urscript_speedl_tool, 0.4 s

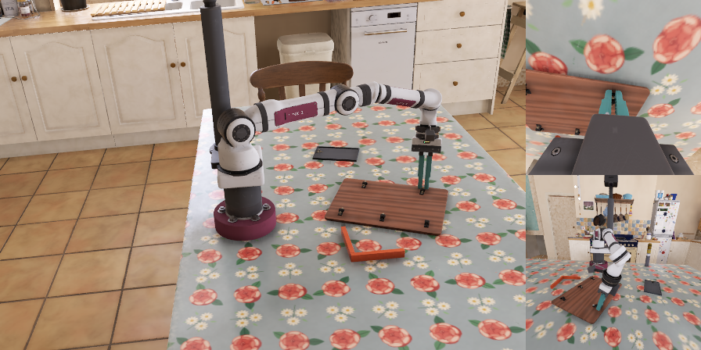R 419 795 1425, -9 95 -30, 96 0 -28, 6. Camera 819, -3 46 89, 100 7 0

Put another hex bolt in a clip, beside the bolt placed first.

speedl(in_tool([-0.002, 0.000, -0.005, -0.02, 0.00, 0.00]), a=5)
rq_move(188)
